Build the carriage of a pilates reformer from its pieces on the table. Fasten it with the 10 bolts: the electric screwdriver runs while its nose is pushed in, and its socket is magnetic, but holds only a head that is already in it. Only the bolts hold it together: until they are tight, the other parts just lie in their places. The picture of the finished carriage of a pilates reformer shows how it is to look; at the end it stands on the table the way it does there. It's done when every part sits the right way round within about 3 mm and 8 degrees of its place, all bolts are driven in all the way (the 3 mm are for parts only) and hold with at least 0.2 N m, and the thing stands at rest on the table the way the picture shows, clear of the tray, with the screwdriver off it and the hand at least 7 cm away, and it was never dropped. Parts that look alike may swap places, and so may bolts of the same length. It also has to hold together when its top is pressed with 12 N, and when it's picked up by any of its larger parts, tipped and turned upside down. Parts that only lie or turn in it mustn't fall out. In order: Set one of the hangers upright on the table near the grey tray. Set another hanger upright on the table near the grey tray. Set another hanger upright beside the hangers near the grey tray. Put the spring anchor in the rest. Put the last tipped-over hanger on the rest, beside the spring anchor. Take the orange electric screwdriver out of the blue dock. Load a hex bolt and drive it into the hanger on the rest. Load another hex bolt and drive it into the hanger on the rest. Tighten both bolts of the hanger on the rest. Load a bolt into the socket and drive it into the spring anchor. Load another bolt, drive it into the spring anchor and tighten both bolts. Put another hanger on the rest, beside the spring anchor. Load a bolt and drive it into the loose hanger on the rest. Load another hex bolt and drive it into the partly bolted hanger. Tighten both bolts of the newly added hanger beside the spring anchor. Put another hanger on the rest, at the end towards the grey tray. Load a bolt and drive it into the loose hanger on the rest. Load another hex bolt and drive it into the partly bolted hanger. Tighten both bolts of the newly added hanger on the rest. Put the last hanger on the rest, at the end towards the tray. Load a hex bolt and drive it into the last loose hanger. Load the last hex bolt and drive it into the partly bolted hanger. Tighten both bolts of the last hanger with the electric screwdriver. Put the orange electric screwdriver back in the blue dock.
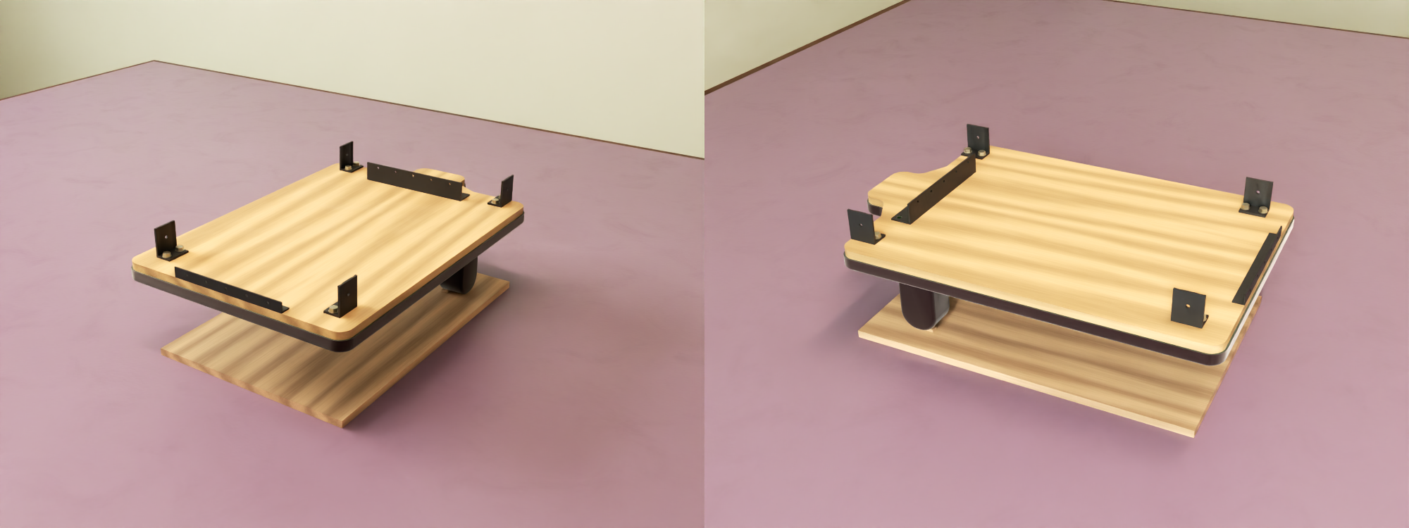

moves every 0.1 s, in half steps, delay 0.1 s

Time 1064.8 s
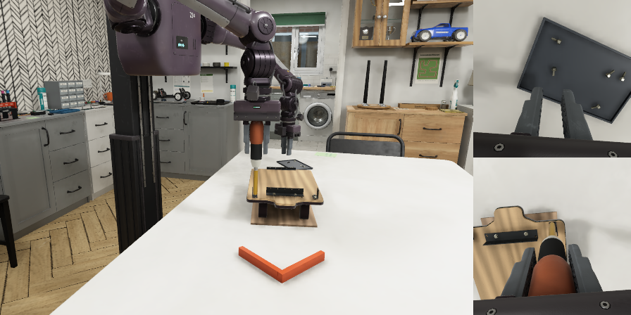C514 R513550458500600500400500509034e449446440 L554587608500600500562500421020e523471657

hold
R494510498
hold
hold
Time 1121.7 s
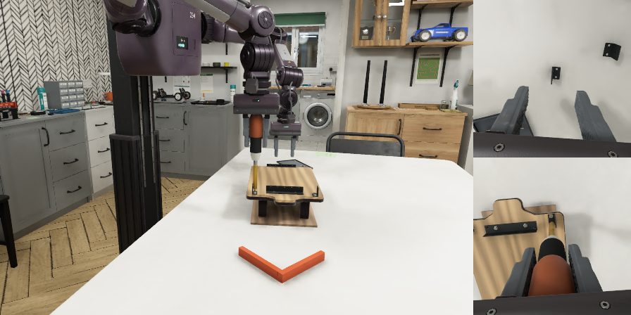C514 R513546462500600500400500509034e449444440 L546578564500600500400500501050e538468626

hold
hold
R498498502
hold
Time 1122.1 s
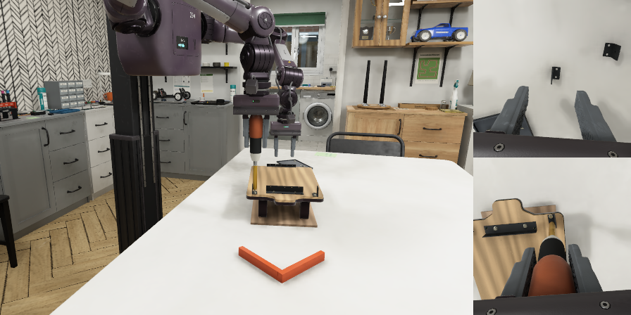C514 R513546461500600500400500509034e449444440 L546578564500600500400500501050e538468626

hold
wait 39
R498498500
R500500500
R500502502
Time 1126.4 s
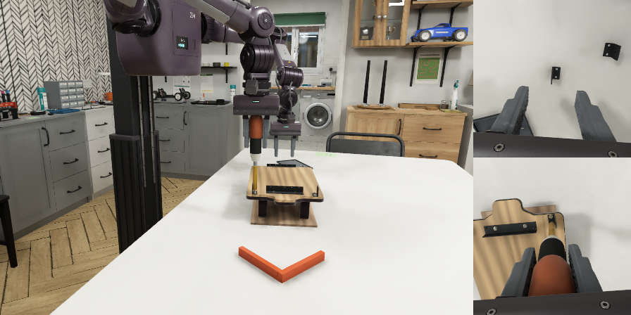C514 R513547461500600500400500509034e449445440 L546578564500600500400500501050e538468626

hold
hold
R498500500
hold
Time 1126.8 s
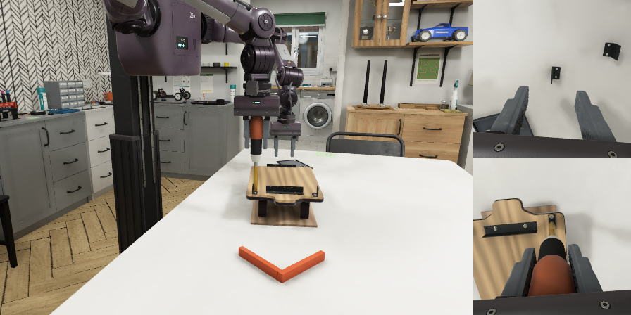C514 R513547462500600500400500509034e449445440 L546578564500600500400500501050e538468626

hold
hold
hold
hold
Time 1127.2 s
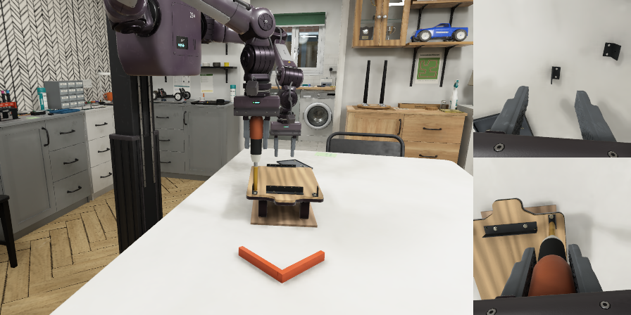C514 R513547461500600500400500509034e449445440 L546578564500600500400500501050e538468626

hold
hold
hold
hold
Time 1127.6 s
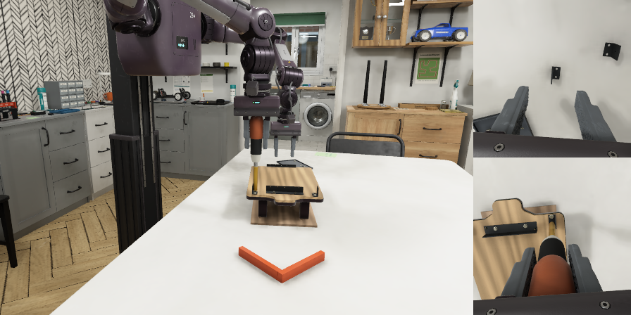C514 R513547461500600500400500509034e449445440 L546578564500600500400500501050e538468626

hold
hold
hold
hold
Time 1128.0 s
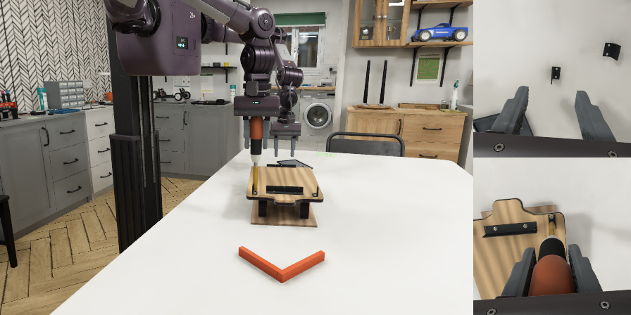C514 R513547461500600500400500509034e449445440 L546578564500600500400500501050e538468626

hold
hold
hold
hold
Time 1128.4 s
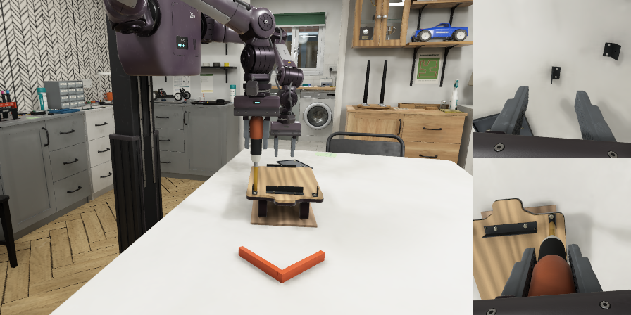C514 R513547461500600500400500509034e449445440 L546578564500600500400500501050e538468626

hold
hold
hold
hold
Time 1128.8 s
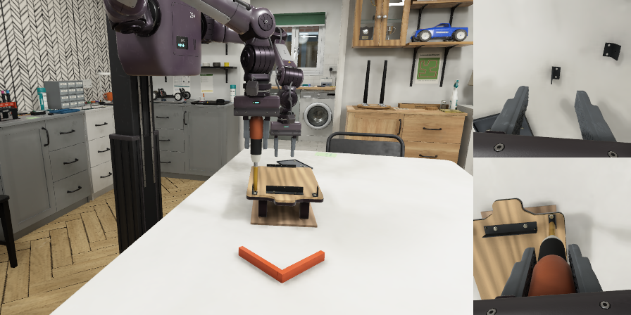C514 R513547461500600500400500509034e449445440 L546578564500600500400500501050e538468626

hold
hold
R498500502
R498502502
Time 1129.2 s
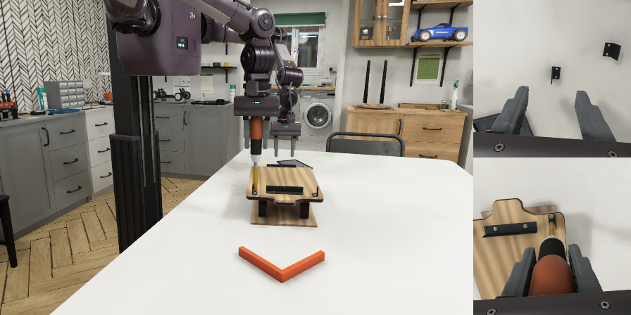C514 R513547461500600500400500509034e449445440 L546578564500600500400500501050e538468626

R498506502
R496508500
R496510500
R498512500
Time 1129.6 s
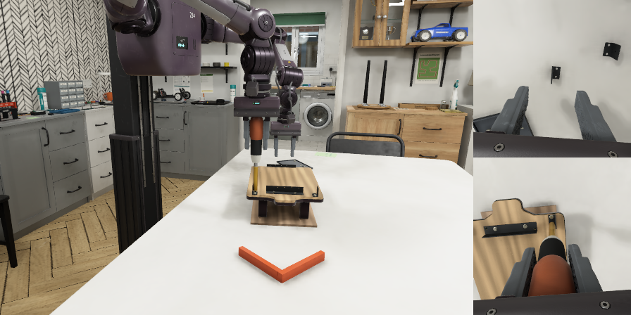C514 R513548462500600499400500509034e449445440 L546578564500600500400500501050e538468626

hold
R498508502500496500500
R496510502498474500500
R496510502500444500500
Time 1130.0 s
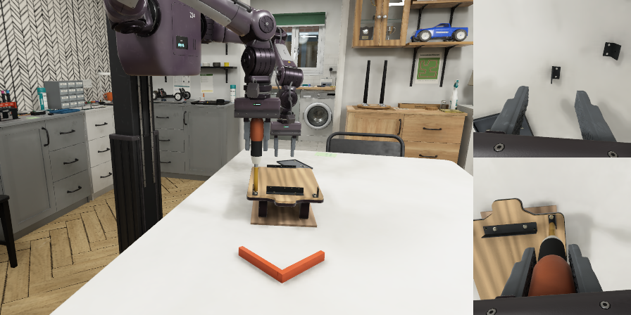C514 R513549462500600499400500506034e450445441 L546578564500600500400500501050e538468625

R496508500500428500500e504510500
R496508500500424500500
R496510500500424500500
R496508502500424500500e506508502
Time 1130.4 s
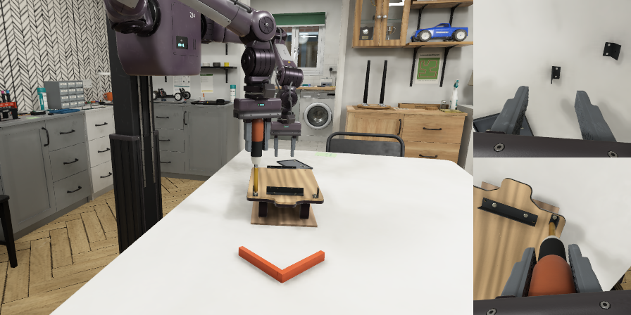C514 R513549462500600499411500454034e450445441 L546578564500600500400500501050e538468625

R496508502500426500500
R496510500500426500500
R496508502500424500500e506508502
R496508502500424500500
